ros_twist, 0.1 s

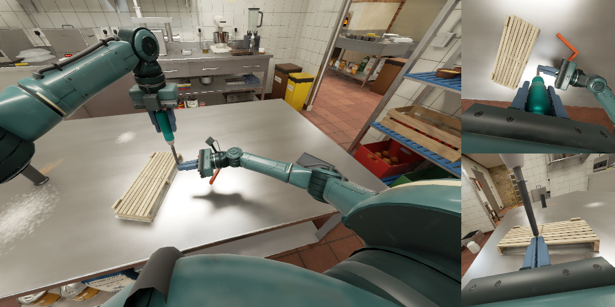R 551 3 97, 27 95 -16, 96 -27 0, 2. L 555 11 273, 1 0 -100, -27 -96 0, 35. Base. Head -21 42. Camera 108 -30 529, 69 -26 -67, -35 -93 0

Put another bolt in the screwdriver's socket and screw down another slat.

right_twist: {linear: {x: 0.000, y: 0.000, z: 0.000}, angular: {x: 0.00, y: 0.00, z: 0.00}}
right_gripper: {position: 0.000}
left_twist: {linear: {x: 0.000, y: 0.000, z: 0.000}, angular: {x: 0.00, y: 0.00, z: 0.00}}
left_gripper: {position: 0.000}
cmd_vel: {linear: {x: 0.000, y: 0.000}, angular: {z: 0.00}}
head: {pan: 0.00, tilt: 0.00}
